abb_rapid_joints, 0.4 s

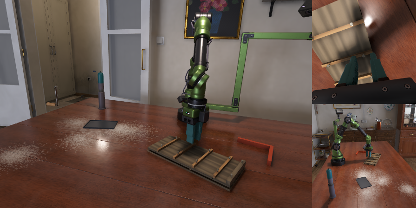R joints -10 23 -2 116 -10 47 -66, 366 54 57, 0 0 -100, -87 49 0, 30. Camera 1030 119 371, -91 -30 -27, -32 95 3
MoveAbsJ [-10.1,22.7,-2.3,116.4,-10.5,47.5,-65.8], vmax, fine, tool0;
g_MoveTo 30.0;

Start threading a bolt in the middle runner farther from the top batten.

MoveAbsJ [-8.1,23.1,-0.6,116.9,-11.2,46.4,-73.2], vmax, fine, tool0;
